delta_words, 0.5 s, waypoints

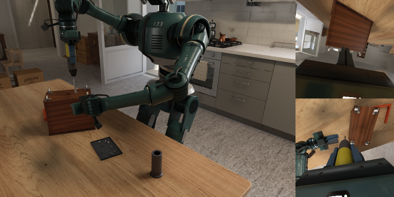R -322 199 926, -1 100 0, -55 -1 84, 37. L -292 398 881, -50 36 79, -84 3 -54, 2. Base. Camera 577, 0 38 93, 100 -1 0

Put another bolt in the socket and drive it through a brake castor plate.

R down 9 tipaway 0 close 36 L left 25 up 13 away 35 tipaway 8 cw 1 tipleft 7 close 2 B500500500
